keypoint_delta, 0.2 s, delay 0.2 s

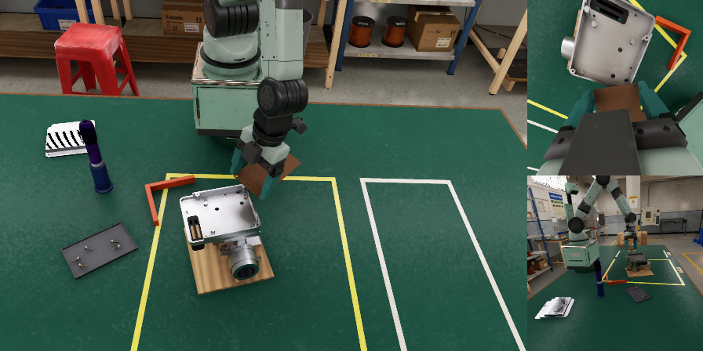R 5 686 690, -23 97 -3, -72 -15 68, 81. Camera 869, 3 70 72, 100 -5 0

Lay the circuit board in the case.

R432504458444481470521505501
